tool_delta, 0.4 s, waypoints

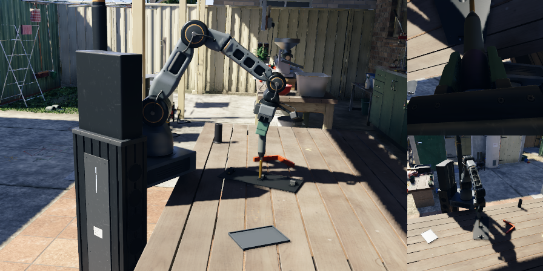R 231 365 1525, -20 98 6, -27 0 -96, 35. Base. Camera 571, 1 25 97, 100 -3 0

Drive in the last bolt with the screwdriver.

R500500499500500500465 B500500500
